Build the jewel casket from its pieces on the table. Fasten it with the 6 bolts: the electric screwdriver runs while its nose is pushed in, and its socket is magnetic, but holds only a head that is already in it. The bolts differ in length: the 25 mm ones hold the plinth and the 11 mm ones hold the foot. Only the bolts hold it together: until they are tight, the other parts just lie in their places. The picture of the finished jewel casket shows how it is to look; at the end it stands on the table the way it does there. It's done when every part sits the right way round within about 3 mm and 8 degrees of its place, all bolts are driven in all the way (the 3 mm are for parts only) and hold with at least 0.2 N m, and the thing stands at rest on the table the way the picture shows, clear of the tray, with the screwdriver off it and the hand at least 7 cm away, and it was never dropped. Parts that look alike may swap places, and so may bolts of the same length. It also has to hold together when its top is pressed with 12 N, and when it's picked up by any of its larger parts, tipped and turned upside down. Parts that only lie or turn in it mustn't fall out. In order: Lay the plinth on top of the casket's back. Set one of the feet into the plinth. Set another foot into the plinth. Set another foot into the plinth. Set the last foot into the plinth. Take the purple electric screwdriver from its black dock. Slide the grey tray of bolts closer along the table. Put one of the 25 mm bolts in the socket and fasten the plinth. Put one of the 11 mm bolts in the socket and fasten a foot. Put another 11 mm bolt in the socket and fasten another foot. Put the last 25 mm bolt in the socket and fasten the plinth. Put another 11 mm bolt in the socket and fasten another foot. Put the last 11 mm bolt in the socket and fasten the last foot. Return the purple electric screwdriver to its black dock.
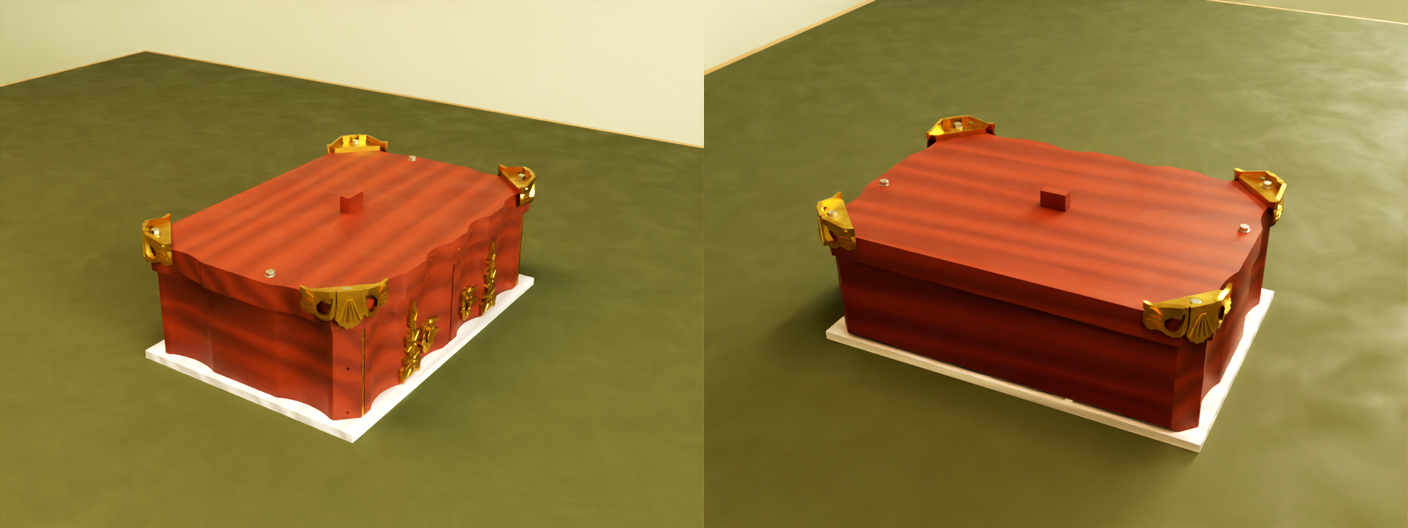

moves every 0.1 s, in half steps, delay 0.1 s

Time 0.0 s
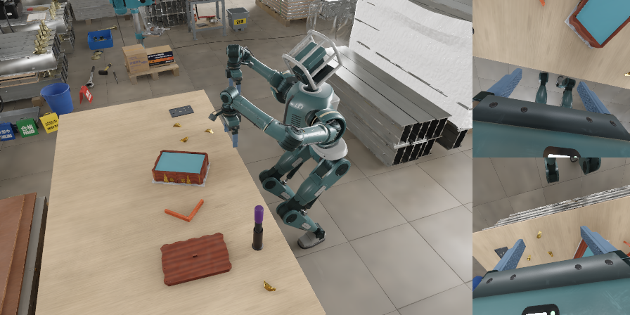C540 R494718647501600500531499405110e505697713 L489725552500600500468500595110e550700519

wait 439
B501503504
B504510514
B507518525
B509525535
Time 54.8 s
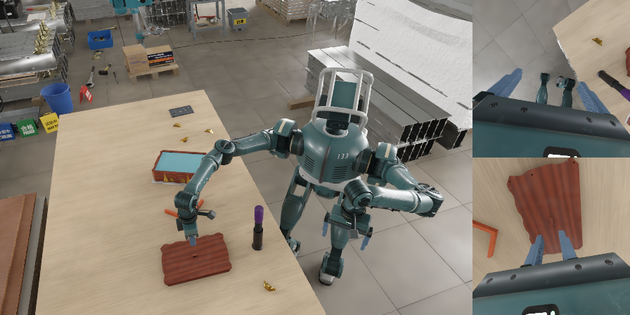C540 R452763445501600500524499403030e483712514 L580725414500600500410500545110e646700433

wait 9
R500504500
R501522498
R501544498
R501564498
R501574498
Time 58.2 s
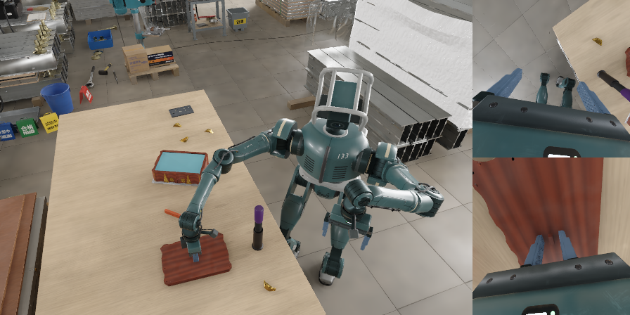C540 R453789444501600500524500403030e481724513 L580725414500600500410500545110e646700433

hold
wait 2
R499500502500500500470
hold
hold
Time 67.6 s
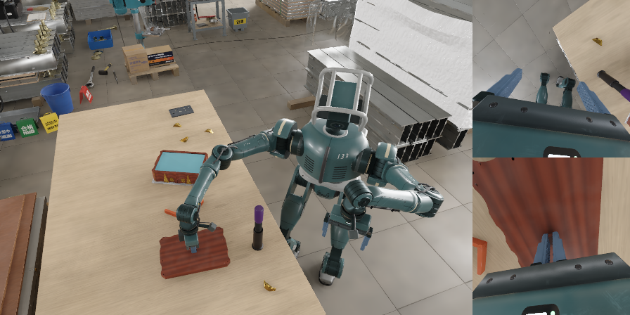C540 R452778447502600500517499402007e480720515 L580725413500600500410500545110e646700433

R477444553502548488500
R475456560502552488500
R475462560502552488500
R475466564506552490500
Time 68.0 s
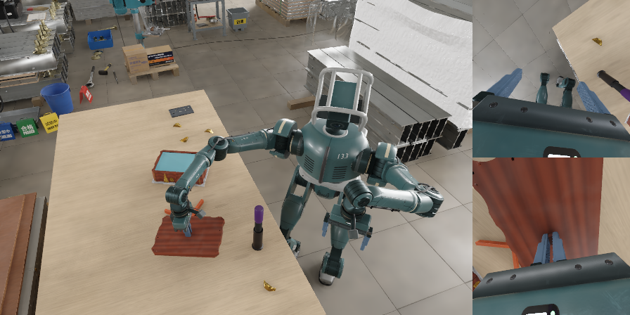C540 R447768458511599499482501402007e476715524 L580725414500600500410500545110e646700433

R475470564506552490500
R478476563506550490500
R477478565506552490500
R476480567508552491500
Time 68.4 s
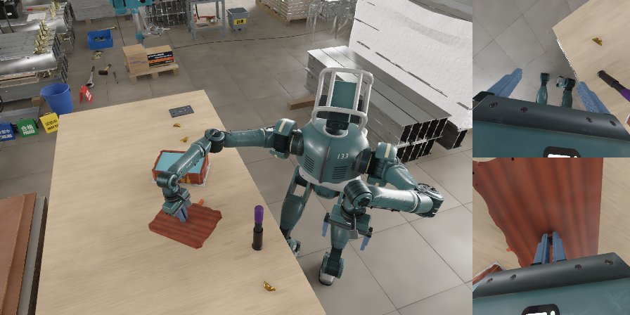C540 R442762472518598497446508416007e472713535 L580725414500600500410500545110e646700433

R475480569508554493500
R478480571508554493500e491492557
R478482571508552493500
R478484571508552493500
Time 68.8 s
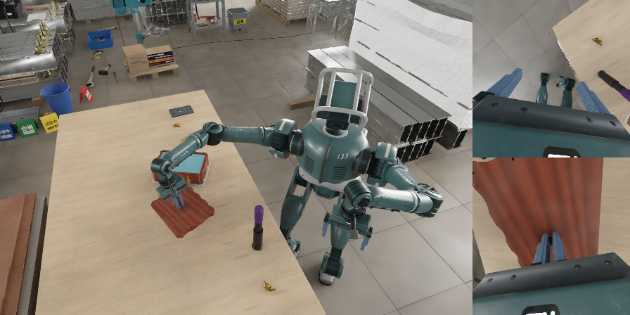C540 R437759486522597495418516444007e470713547 L580725414500600500410500545110e646700433

R479486569508552493500
R480488572510552494500
R480488572510552494500
R481488574509552496500
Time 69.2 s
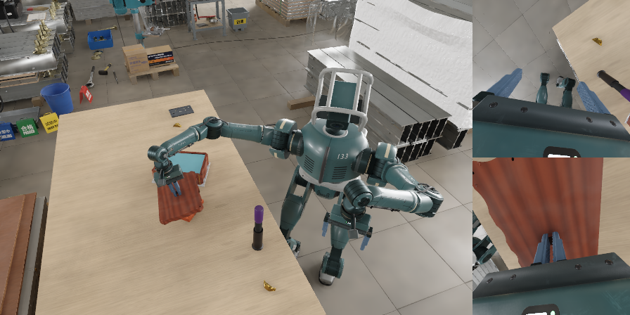C540 R432757501524597493404522481007e469714559 L580725414500600500410500545110e646700433

R481490574511552497500
R483492575511552497500
R484494576510552499500
R486494577510552499500
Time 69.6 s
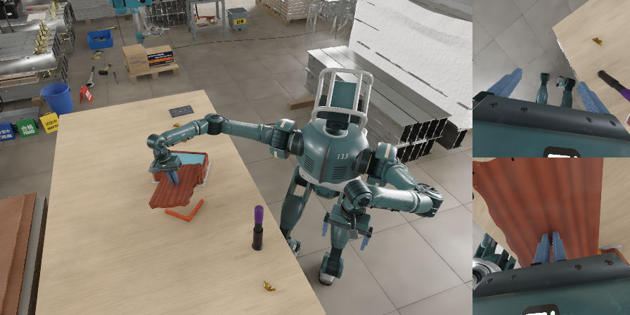C540 R428756517523597491405524521007e470717571 L580725414500600500410500545110e646701433

R485494574510552499500
R485498574512552500500
R487500575512552500500
R489500576511552501500
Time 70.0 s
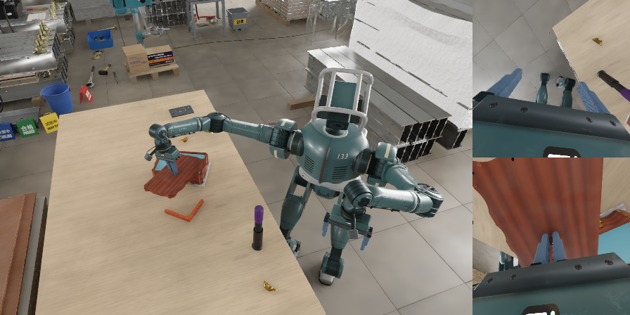C540 R425756532520598490418522553007e472722582 L580725414500600500410500545110e646701433

R491500573510550503500
R495502566510546503500
R496504560510542503500
R496506560510544503500
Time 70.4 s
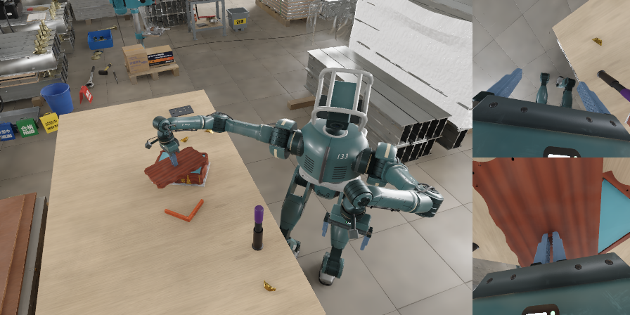C540 R423757549514599491447515583007e475728590 L580725414500600500410500545110e646701433

R496506564509548505500e520516537
R498510568510550506500
R500514569510550506500e528510544
R501518563509548508500
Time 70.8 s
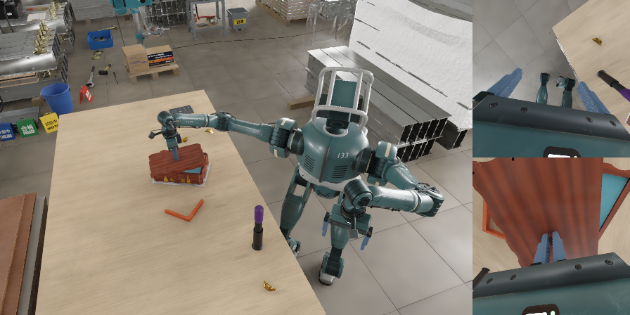C540 R423759561508600494475508596007e479732598 L580724414500600500411500545110e646700433

R502516554509542508500e529498542
R501514542507534508500
R503514531504524505500e521490528
R501508519502516504500
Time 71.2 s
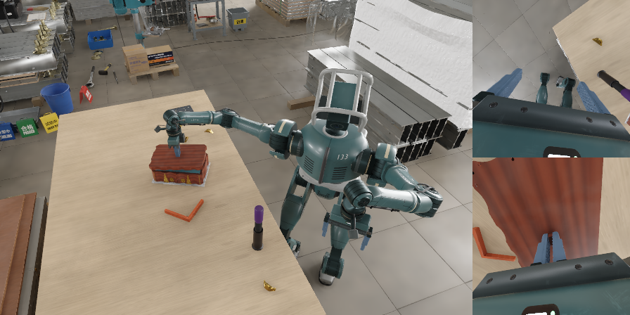C540 R423764573500600499508501600007e485733606 L580725414500600500410500545110e646701433

hold
hold
R503496499
hold
hold
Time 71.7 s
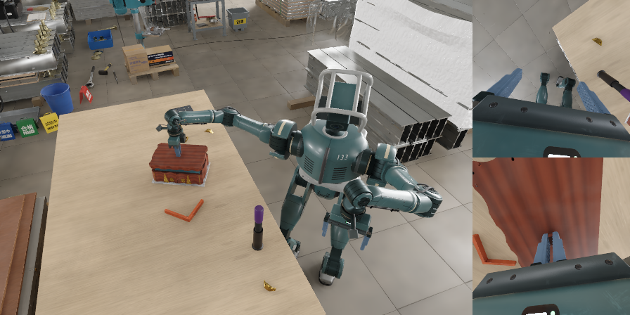C540 R423765575500600500513500599007e487732608 L580725414500600500411500545110e645701434

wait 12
R500496500
R498504503503500502500
R499514506507500504500
R499520506507502504500e508492509
R500518504
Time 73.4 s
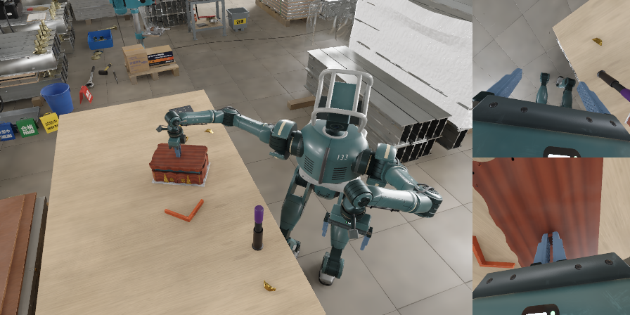C540 R423766575499600502513498599007e487732609 L580725414500600500410500545110e645701434

R502510501
R505502498
R506498497
R508496498
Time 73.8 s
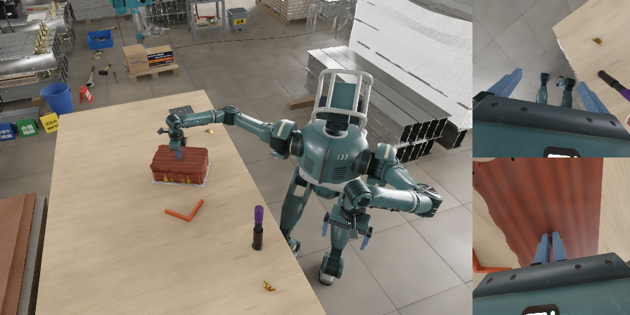C540 R423771576498600504514496599007e488731610 L580725414500600500410500545110e645701434

R505498498
R503498499499500497500
R503500499500500496500
R504500498500500496500
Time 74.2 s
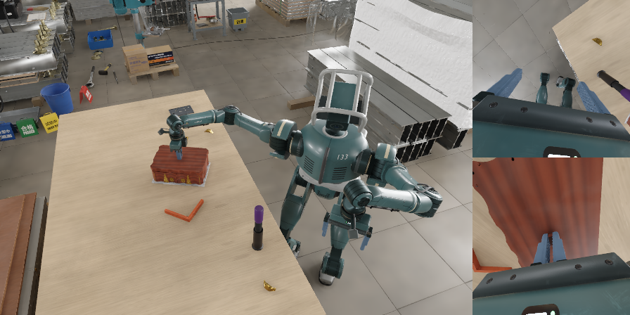C540 R424771576498600504514496599007e489731610 L580725414500600500410500545110e645701434

R502500497
R501500494
R499500493498500499500
R498500492496500500500
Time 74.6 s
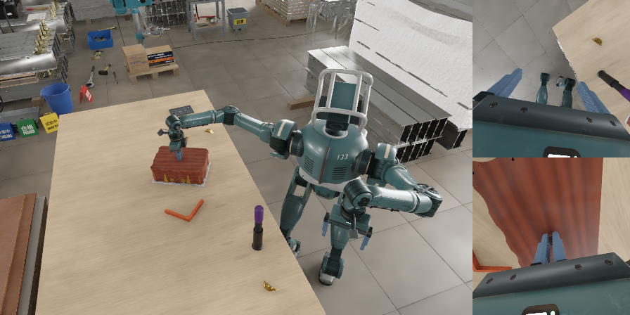C540 R424772575500600504513496599007e488731610 L580725414500600500410500545110e645701434

R498500495
R497500494496500500500
R496502495
R496502495496500500500
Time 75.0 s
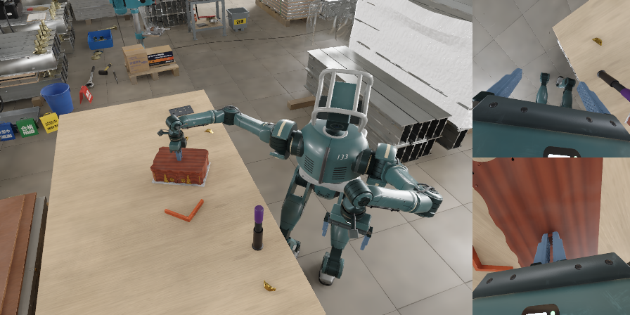C540 R424772575500600502513498599007e488731610 L580725414500600500411500545110e645701434

R498500496497500501500
R500502496
R501502498
hold
R500502500
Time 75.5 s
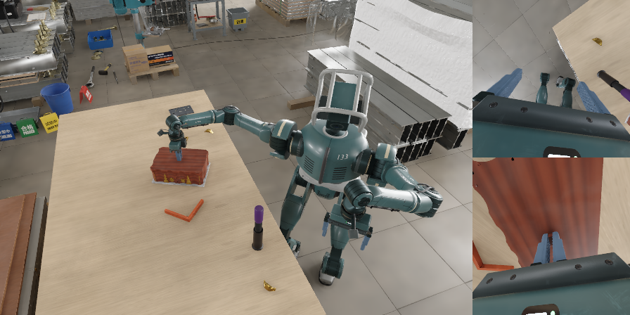C540 R423772575500600500514500599007e488731610 L580725414500600500410500545110e645701434

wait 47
R502502504
R512502511
R524502523
R533502535
R537502540
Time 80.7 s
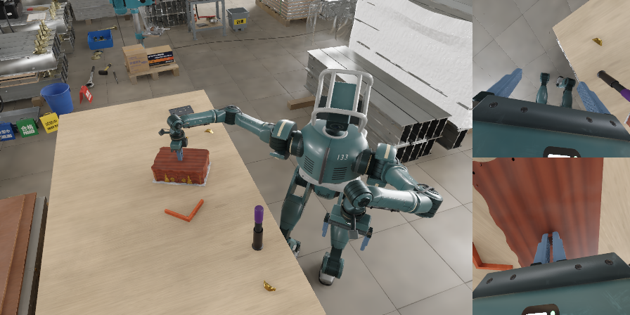C540 R425772576499600500513500599007e490731612 L580725413500600500410500545110e645701434

R536502541
R536502541e539492533
R535502540
R537502540
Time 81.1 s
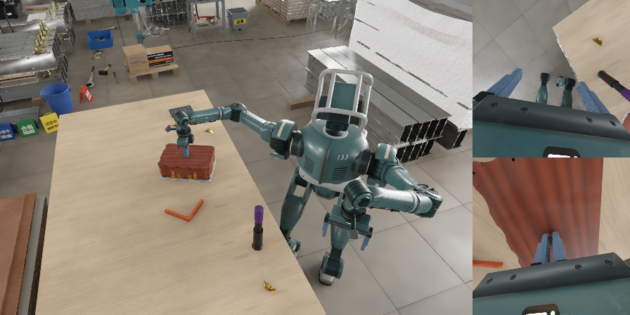C540 R432772583499600500513501599007e498731619 L580725413500600500410500545110e645701434

R537502540
R537502540
R536502539
R534502538e540482523
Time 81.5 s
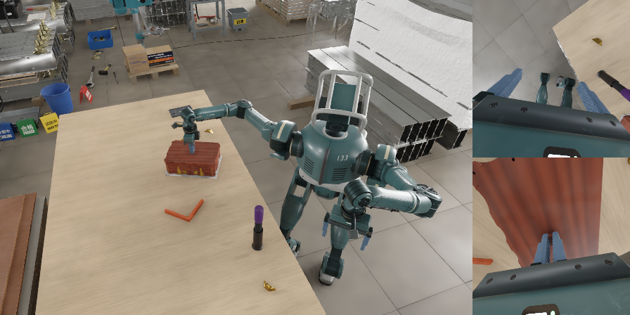C540 R439772590498600500513501599007e506731624 L580725414500600500411500545110e645701434

R531500534e538474519
R527500529
R523500524
R517500519
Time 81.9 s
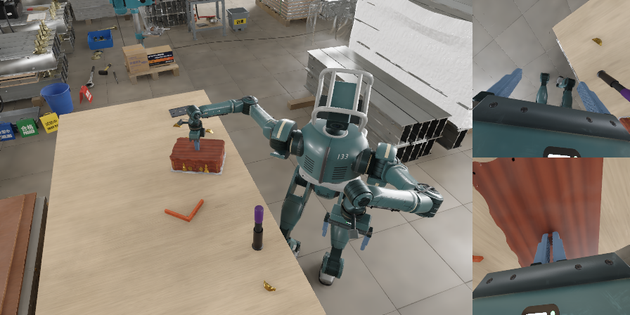C540 R445772596498600500513501599007e513728628 L580725414500600500410500545110e646701433

R511500513
hold
hold
hold
hold
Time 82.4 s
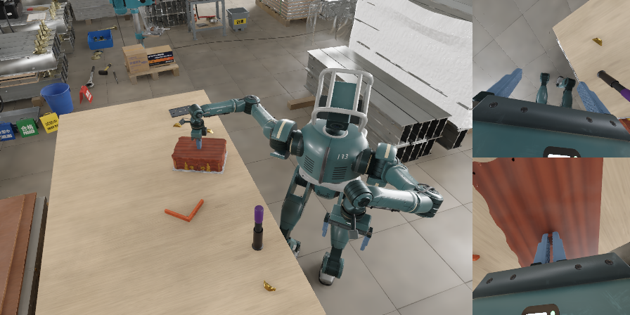C540 R447772598498600500513501599007e515728629 L580725414500600500410500545110e646701433

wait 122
R503504506501502498523
hold
hold
hold
